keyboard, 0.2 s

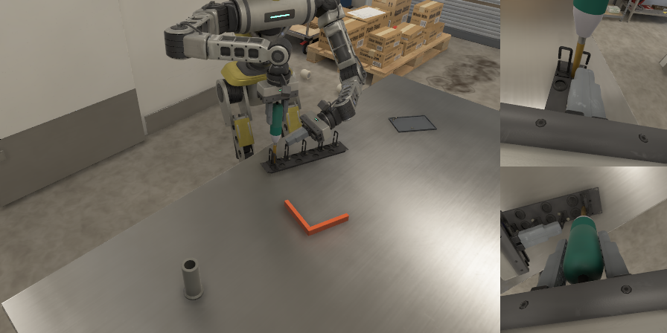R 78 649 1054, 0 100 -1, -91 -1 -41, 36. L 128 754 1086, -86 32 -39, -41 0 91, 0. Base. Camera 1590, 0 62 78, 100 0 0

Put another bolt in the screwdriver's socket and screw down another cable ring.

R> f4 x10
